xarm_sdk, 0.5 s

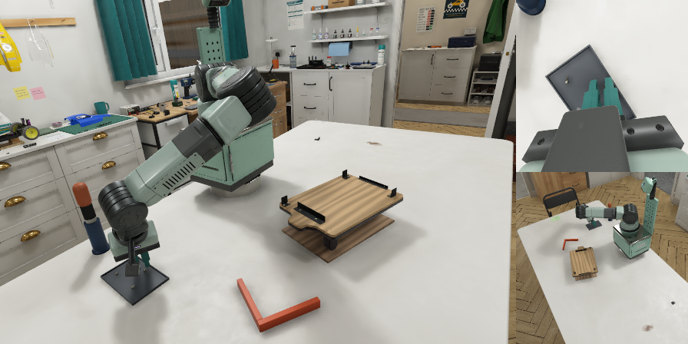R 102 -471 32, -37 19 -91, 45 90 0, 11. Camera 717 -763 517, -57 71 -41, 80 59 -8
arm.set_servo_cartesian([101.9, -471.3, 32.0, 179.9, -24.7, 153.6])
arm.set_gripper_position(99)

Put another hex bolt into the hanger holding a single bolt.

arm.set_servo_cartesian([102.3, -470.0, 21.5, 180.2, -25.3, 150.6])
